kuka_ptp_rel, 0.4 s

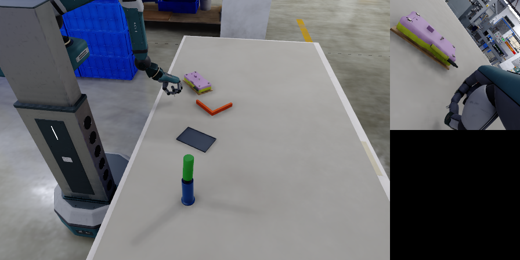R joints 78 57 121 -42 -7, 170 -477 798, -5 -14 -99, 30 -95 12, 0, tips 17 38 105, 19 52 108, 7 44 68. Torso joints 710. Base. Camera -930 -734 1551, 74 10 -66, 14 -99 0

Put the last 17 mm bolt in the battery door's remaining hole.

PTP_REL {A1 0.44, A2 -1.07, A3 -0.97, A4 5.34, A5 5.84}
